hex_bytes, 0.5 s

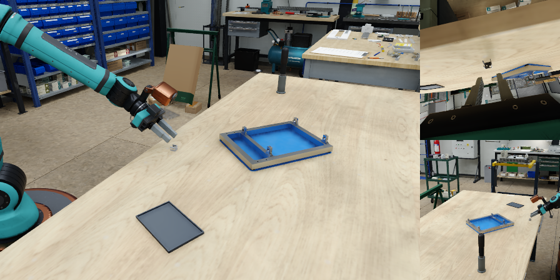R -132 468 975, 75 58 -34, 41 1 91, 30. Base. Camera 518, 0 44 90, 100 0 0

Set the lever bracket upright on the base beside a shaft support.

8D38128AB81880580EBA3800800800
